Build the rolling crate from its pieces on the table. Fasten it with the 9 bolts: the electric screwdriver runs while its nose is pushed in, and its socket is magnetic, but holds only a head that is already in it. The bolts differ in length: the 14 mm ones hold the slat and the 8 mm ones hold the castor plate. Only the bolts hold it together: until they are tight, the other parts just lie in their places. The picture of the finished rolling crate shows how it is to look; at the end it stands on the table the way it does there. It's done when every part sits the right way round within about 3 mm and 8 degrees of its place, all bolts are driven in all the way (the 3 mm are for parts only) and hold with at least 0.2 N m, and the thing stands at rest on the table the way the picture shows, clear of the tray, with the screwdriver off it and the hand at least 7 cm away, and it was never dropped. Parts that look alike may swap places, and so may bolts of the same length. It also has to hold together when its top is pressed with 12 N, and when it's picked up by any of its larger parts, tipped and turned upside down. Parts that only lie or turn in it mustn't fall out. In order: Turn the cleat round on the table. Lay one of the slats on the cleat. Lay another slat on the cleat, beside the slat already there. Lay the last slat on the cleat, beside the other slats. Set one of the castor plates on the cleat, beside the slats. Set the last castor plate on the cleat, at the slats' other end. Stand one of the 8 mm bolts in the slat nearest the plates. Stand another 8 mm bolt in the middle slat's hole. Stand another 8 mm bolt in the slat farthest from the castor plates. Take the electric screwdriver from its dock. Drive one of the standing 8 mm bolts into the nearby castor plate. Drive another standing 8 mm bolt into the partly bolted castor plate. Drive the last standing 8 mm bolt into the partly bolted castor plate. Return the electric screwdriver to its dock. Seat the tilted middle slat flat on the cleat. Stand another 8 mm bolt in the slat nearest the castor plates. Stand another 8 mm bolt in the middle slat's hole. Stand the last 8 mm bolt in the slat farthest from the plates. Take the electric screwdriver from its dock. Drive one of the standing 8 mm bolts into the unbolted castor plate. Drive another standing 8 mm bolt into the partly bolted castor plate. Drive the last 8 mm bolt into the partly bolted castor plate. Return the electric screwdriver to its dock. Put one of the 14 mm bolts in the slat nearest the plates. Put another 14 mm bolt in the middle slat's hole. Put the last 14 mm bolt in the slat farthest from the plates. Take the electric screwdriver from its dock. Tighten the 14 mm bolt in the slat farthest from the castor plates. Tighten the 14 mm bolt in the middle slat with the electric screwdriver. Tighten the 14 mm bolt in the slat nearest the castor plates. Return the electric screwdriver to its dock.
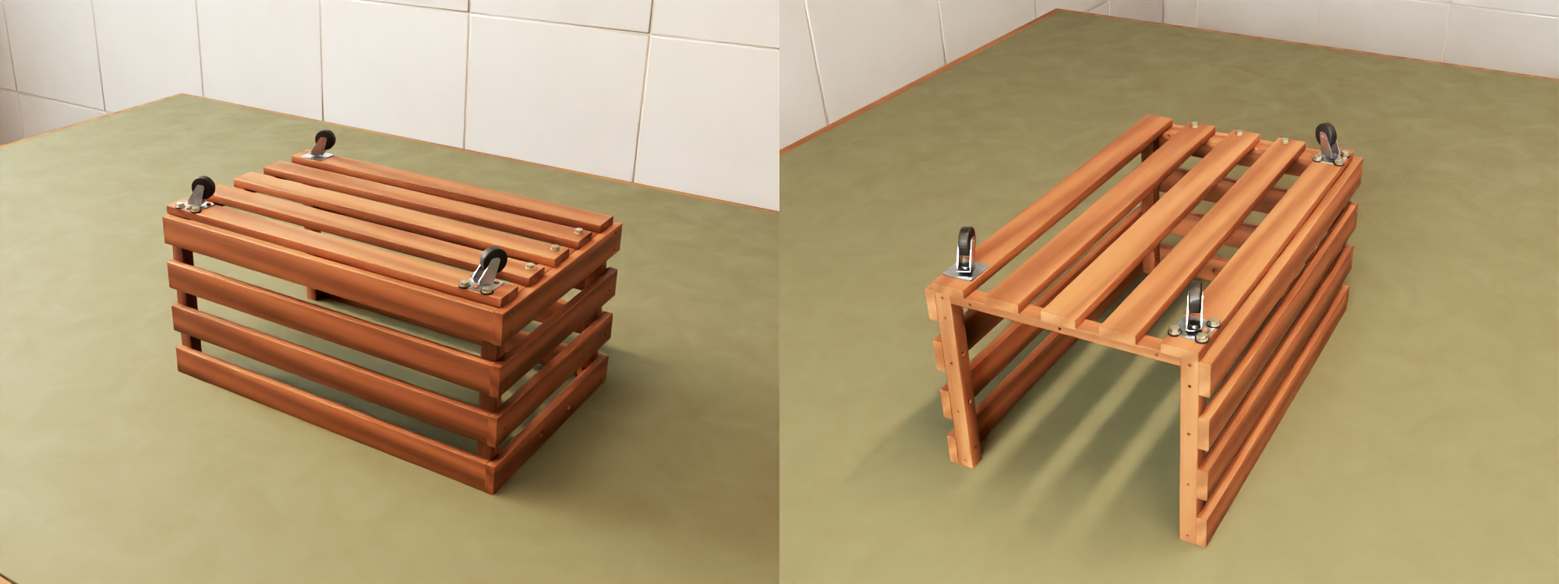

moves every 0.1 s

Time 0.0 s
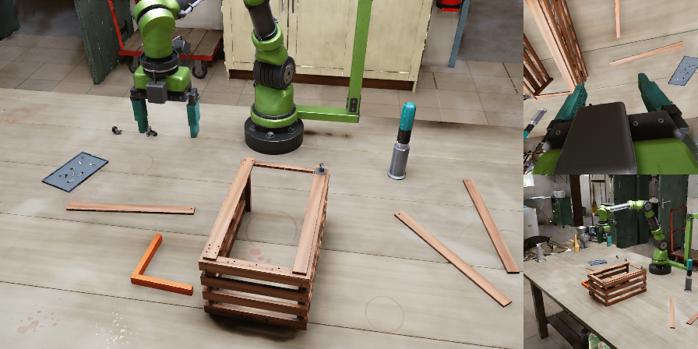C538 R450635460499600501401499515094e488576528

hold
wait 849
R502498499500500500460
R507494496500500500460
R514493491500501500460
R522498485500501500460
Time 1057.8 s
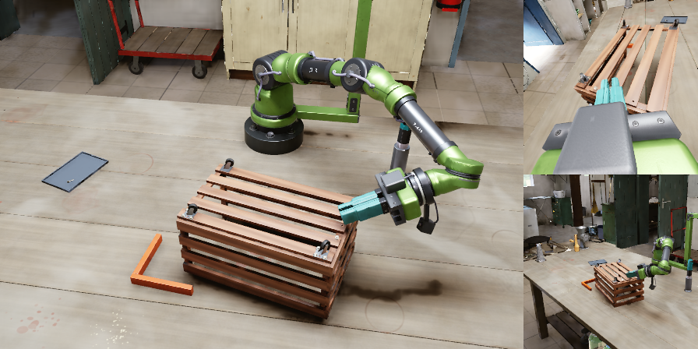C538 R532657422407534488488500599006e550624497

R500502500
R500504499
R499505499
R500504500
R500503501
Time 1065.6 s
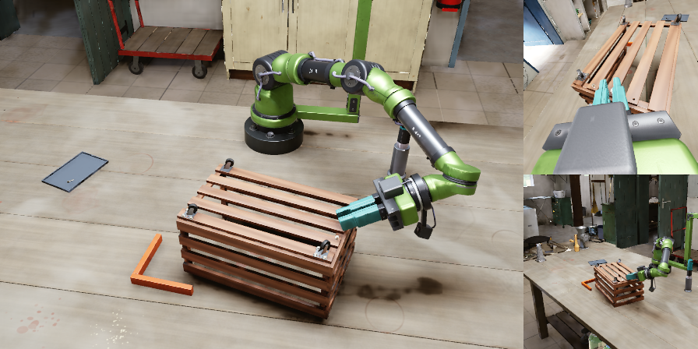C538 R532660422407534488487500599011e550625496

hold
hold
hold
hold
hold
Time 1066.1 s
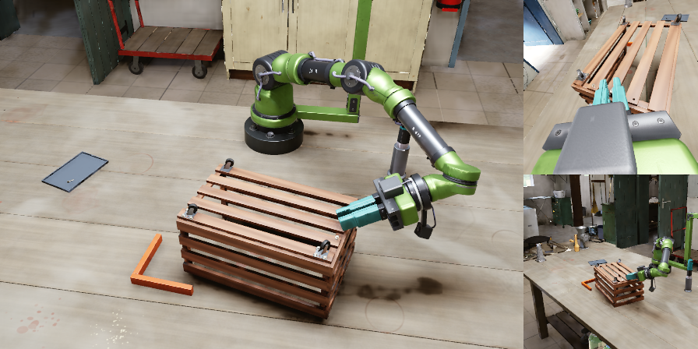C538 R532660422407534488487500599011e550625496

hold
hold
hold
hold
hold
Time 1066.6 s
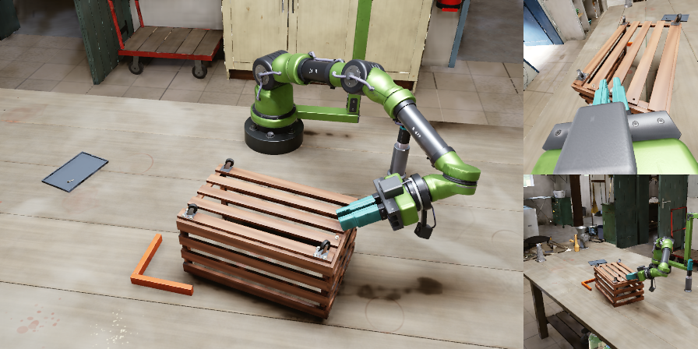C538 R532660422407534488487500599011e550625496

hold
hold
hold
hold
hold
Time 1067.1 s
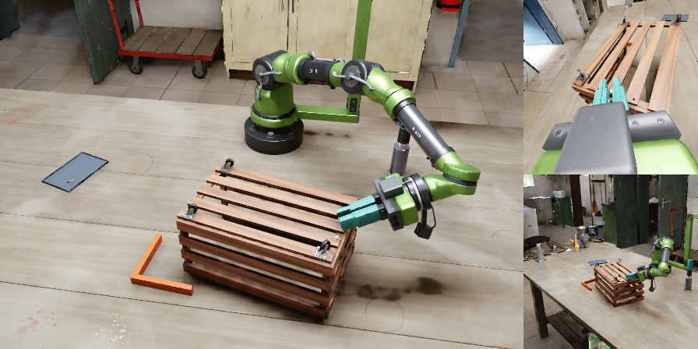C538 R532660422407534488487500599011e550625496

hold
hold
hold
hold
hold
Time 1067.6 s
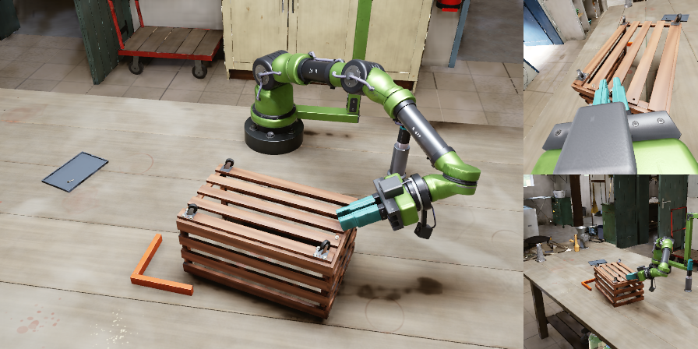C538 R532660422407534488487500599011e550625496

hold
hold
hold
hold
hold
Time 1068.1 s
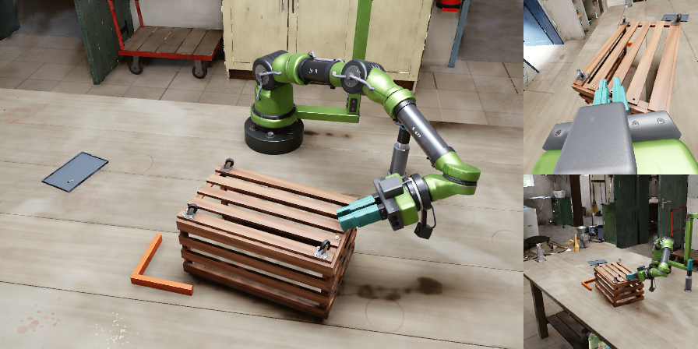C538 R532660422407534488487500599011e550625496

hold
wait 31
R503497500
R507493501
R505488502501500499500
R497484503502500498500
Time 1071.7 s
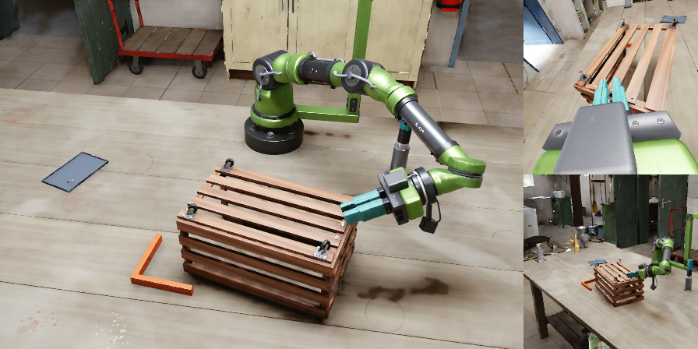C538 R533656423407535489488499599011e551625497

R486482506503499496500
R475484512505498493500
R465488517506498491500
R458492520507497490500
R455496521507497490500
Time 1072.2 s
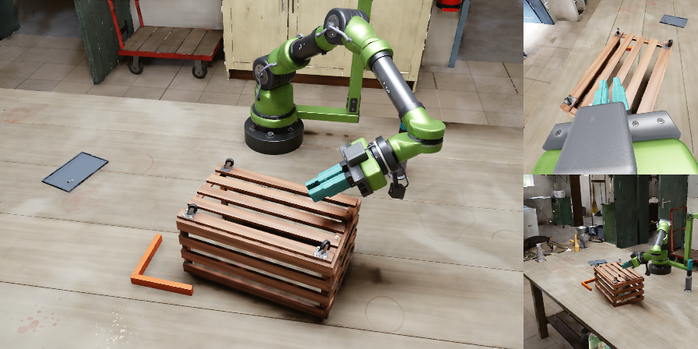C538 R516649430414550489482491598011e540600505

R455499522506497490500
R456501523506497491500
R456501523506497491500
R455502523505497492500
R454504524505497492500
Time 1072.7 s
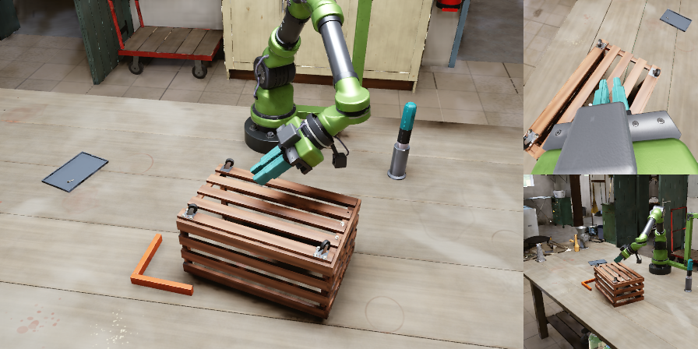C538 R490650443424564489473484595011e522582517

R455505523505497492500
R455506521505497492500
R455507521505497492500
R456508522504497492500
R457508522504497492500
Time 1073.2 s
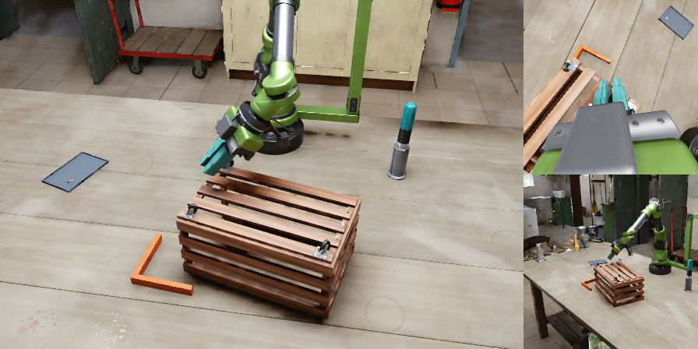C538 R465654455436576492464480591011e508575527

R456509522504496492500
R456509521504496492500
R457509521504496493500
R457509521503496493500
R456511521503496492500
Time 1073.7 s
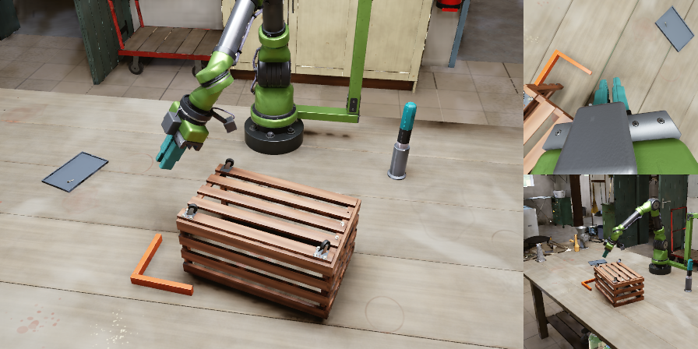C538 R440660466448585494454479586011e500573532

R455511522503496492500
R456511521503496493500
R457512521503495493500
R457514520503495492500
R457515521503495492500
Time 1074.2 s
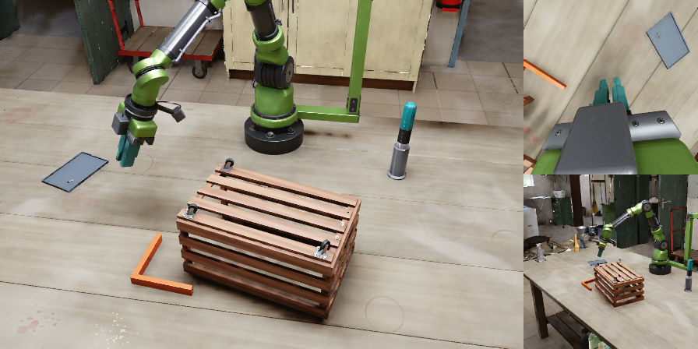C538 R416667478463593496444481581011e489576527

R458515521503495492500
R459515521503495492500
R459516521503495492500
R459517522502494492500
R459518523502494492500
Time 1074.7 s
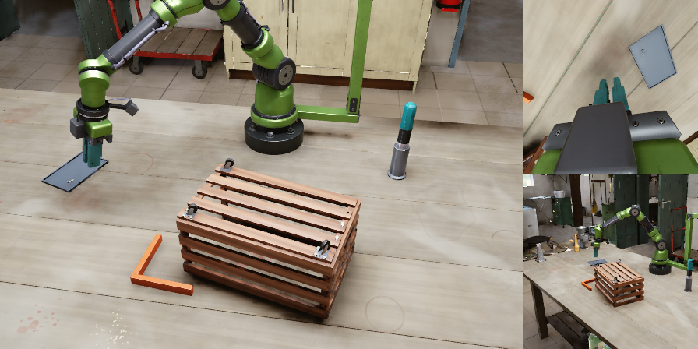C538 R392676490479598498434487574011e469585524

R459521523502495492500
R460523522502494491500
R464525519501494491500
R470527515501495492500
R477526510501496494500
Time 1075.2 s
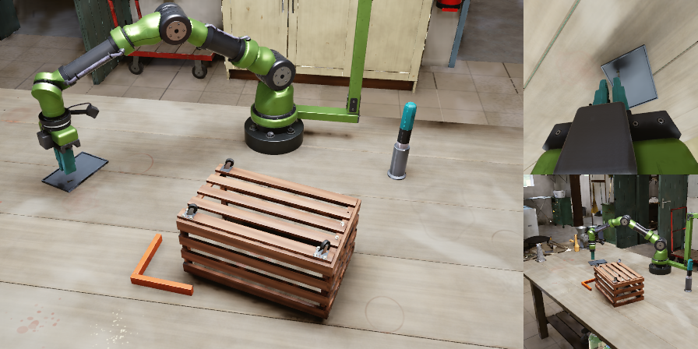C538 R373690500496600501426497567011e445605525

R484523506501497496500
R491517503500498498500
R496511501
R498506500
R499502499500500500500
